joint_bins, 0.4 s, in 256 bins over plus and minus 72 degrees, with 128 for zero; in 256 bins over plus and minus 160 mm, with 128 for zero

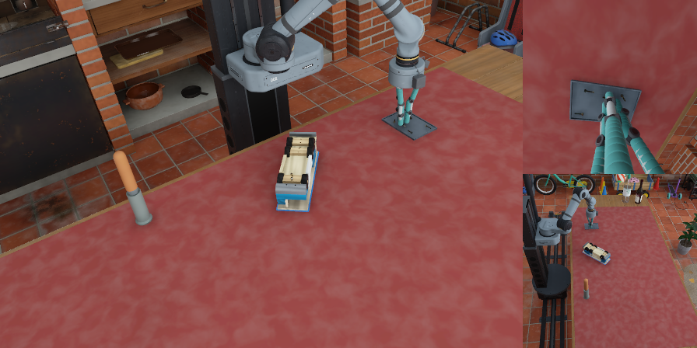R joints 12 -62 41 102 -11 43 75, 455 263 24, 0 -1 -100, -57 -82 1, 11. Torso joints 676. Base. Camera 1435 -639 906, -72 29 -63, 46 88 -13

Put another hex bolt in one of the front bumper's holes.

128 128 130 128 129 125 129 21 128 128 128 128
